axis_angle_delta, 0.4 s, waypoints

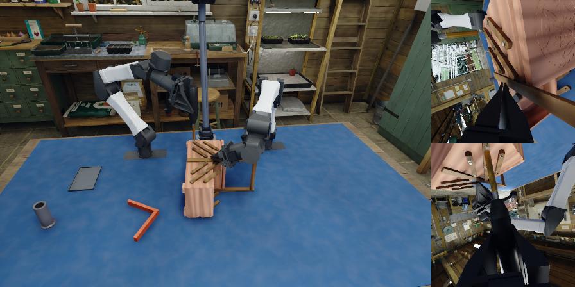R 222 -75 308, 57 76 -32, -80 60 0, 35. L 348 -13 174, -28 -84 -46, 45 31 -84, 3. Camera 1113 -134 744, -82 14 -55, 15 99 2

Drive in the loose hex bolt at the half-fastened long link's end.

right position: 0.0 0.2 0.1; rotation: -0.04 0.03 1.00 0.3; gripper: 2.5
left position: 0.0 0.0 0.0; rotation: 0.61 -0.62 -0.49 0.1; gripper: 0.4
